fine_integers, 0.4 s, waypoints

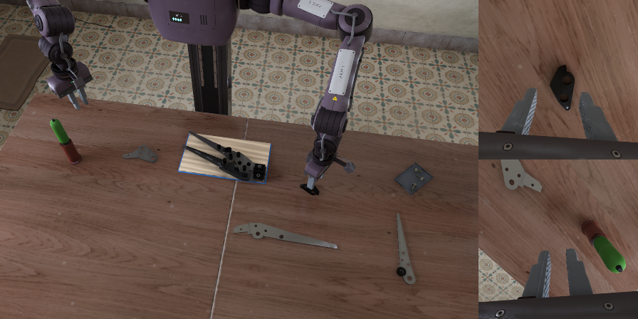R 428 -289 256, 0 0 -100, 82 -57 0, 18. L 463 465 59, 0 0 -100, 85 -52 0, 48. Base. Camera 1206 315 1170, -57 -8 -81, -15 99 1
42807,-28903,25616,-27851,-14503,7,1753,46313,46502,5936,27397,15337,29,4762,0,0,0

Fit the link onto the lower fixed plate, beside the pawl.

42813,-28903,25613,-27840,-14495,-13,1753,46477,45931,1322,27492,15116,105,4762,2,5,-2
